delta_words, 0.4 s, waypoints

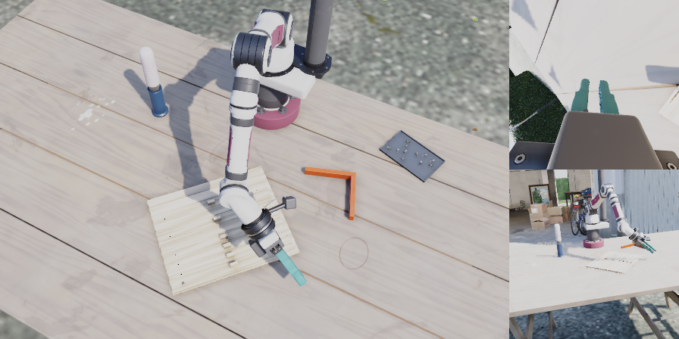R 98 1026 401, 57 65 -49, -15 68 72, 13. Camera 1091, 0 83 56, 100 0 0

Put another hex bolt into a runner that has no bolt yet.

R right 80 up 1 away 29 tipnear 9 ccw 26 tipleft 14
